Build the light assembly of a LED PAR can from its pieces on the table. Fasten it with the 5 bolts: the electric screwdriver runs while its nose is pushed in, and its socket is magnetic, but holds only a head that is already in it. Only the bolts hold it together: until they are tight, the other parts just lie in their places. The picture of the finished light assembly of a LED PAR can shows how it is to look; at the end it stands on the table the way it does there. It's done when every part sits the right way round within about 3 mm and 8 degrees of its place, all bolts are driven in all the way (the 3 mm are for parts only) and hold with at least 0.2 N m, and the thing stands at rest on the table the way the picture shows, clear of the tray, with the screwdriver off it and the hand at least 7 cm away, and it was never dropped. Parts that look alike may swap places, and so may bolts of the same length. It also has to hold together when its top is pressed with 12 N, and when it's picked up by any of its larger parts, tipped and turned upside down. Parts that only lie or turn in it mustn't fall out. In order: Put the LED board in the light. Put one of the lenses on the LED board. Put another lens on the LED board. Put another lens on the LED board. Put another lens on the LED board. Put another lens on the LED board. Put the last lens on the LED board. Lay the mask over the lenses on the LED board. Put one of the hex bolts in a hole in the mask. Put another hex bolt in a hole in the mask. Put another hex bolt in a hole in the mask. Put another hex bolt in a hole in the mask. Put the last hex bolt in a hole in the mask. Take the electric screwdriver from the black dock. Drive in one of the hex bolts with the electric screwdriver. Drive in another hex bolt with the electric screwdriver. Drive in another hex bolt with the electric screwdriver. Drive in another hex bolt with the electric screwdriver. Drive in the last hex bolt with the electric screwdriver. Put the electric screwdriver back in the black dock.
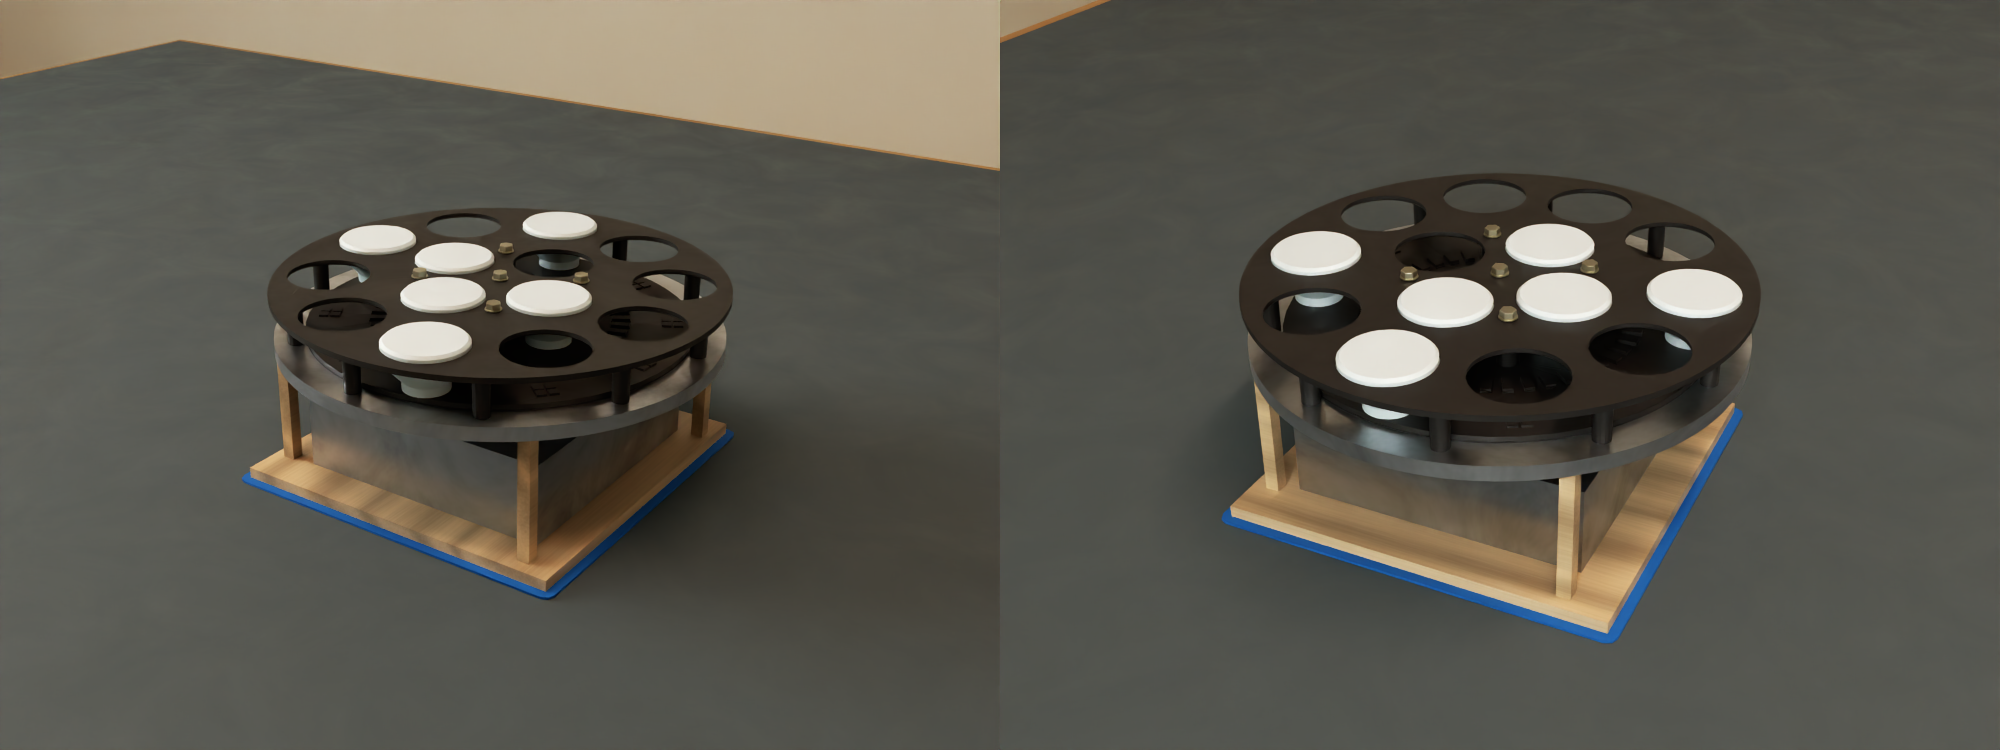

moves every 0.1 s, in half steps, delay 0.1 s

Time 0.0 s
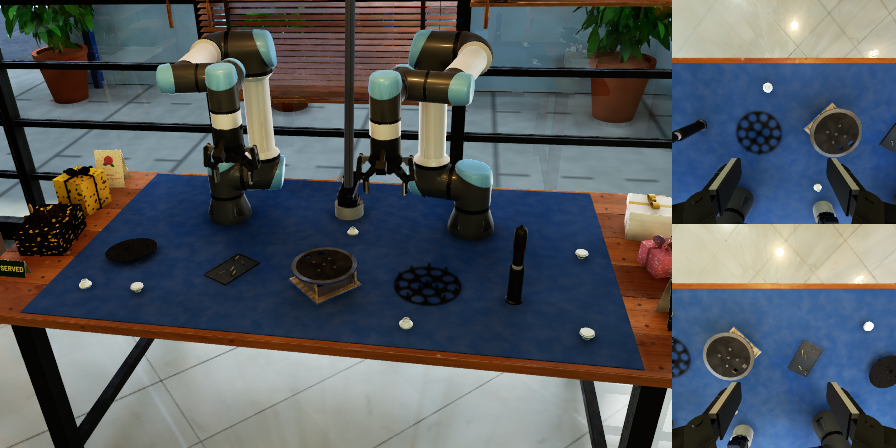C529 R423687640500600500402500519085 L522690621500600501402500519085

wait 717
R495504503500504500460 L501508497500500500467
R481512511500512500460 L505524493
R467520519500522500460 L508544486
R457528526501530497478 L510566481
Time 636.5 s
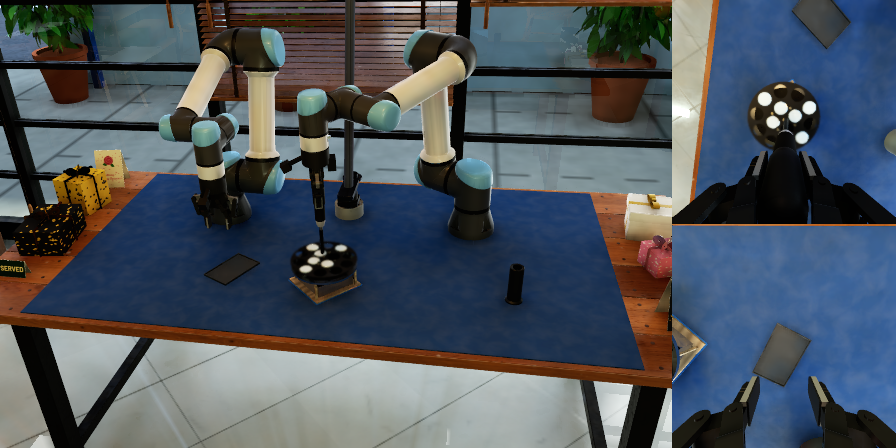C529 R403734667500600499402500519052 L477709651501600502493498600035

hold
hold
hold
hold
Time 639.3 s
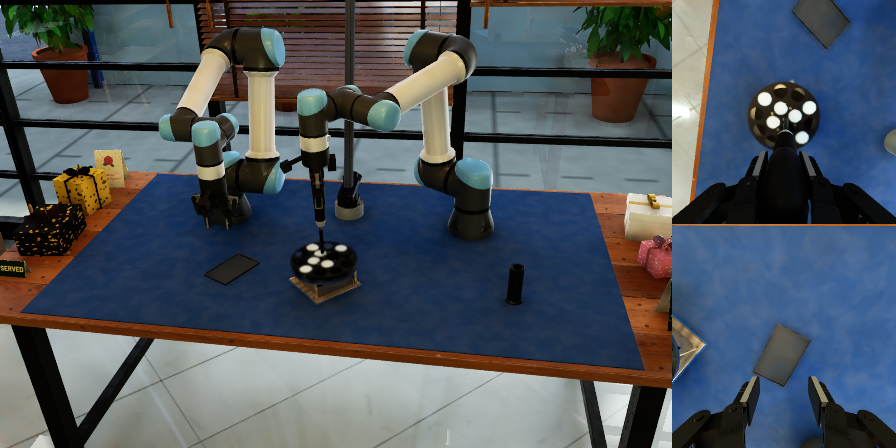C529 R403734667500600499402500519052 L477709651500600502493498600035

hold
hold
hold
hold
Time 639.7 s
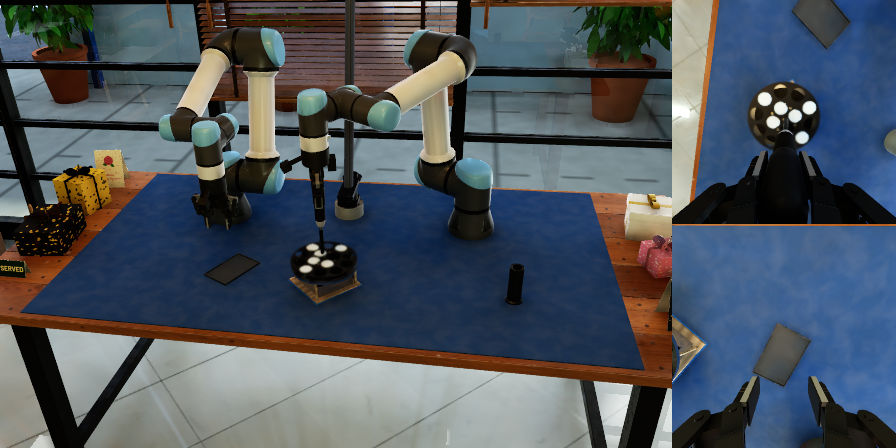C529 R403734667500600499402500519052 L477709651500600502493498600035

hold
hold
hold
hold
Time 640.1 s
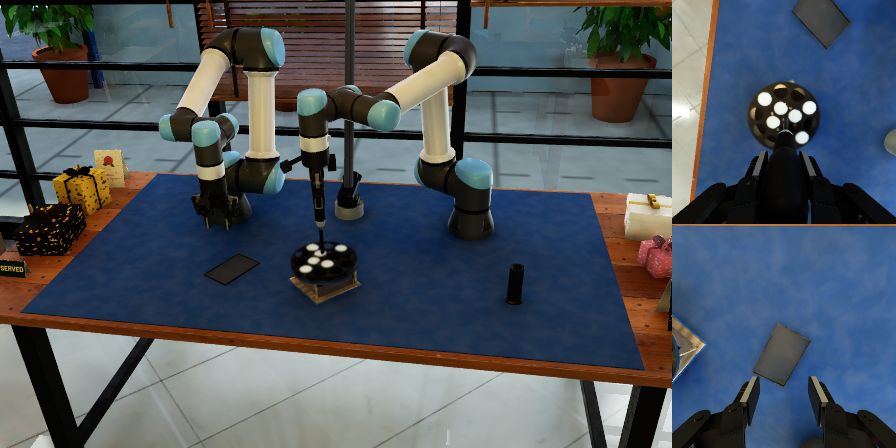C529 R403734667500600499402500519052 L477709651500600502493498600035

hold
hold
hold
hold
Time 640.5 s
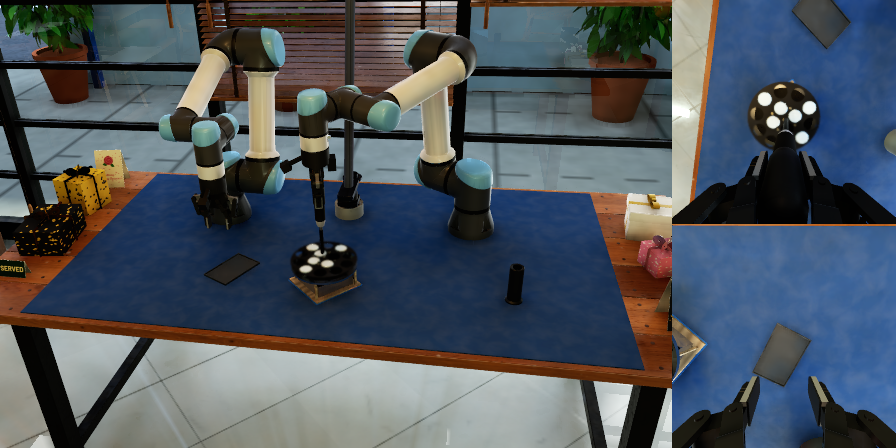C529 R403734667500600499402500519052 L477709651500600502493498600035

hold
hold
hold
hold
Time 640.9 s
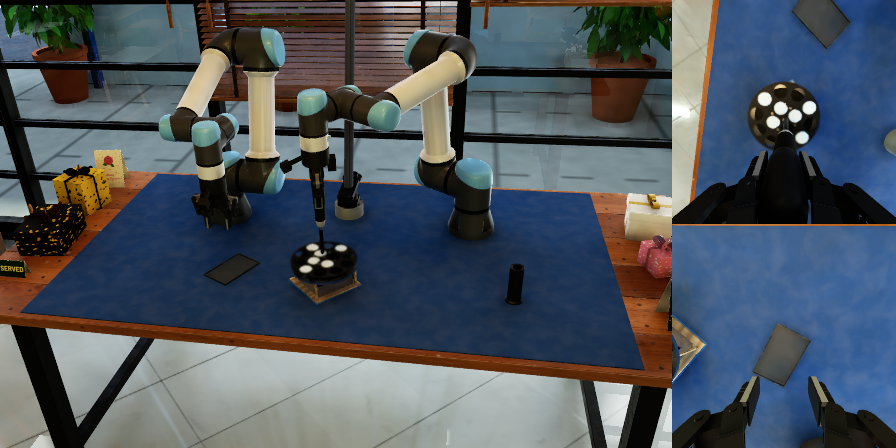C529 R403734667500600499402500519052 L477709651500600502493498600035

hold
hold
hold
hold
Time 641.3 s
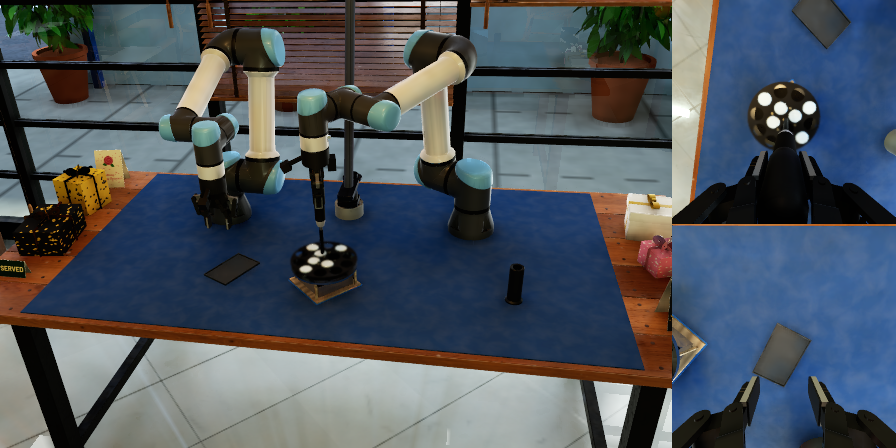C529 R403734667500600499402500519052 L477709651500600502493498600035

hold
L501498502497500499500
L502498503495500498500
L502498503493500499500
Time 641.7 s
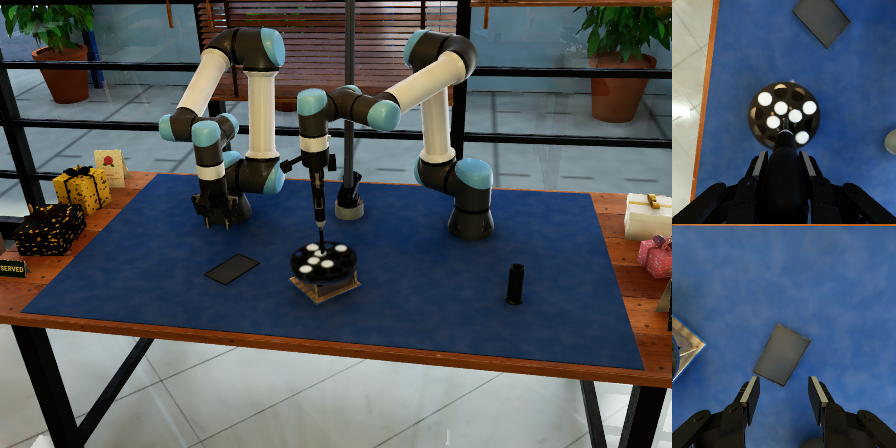C529 R403734667500600499402500519052 L477709652501600501493499600035

L502500503493500499500
hold
L501498502
hold
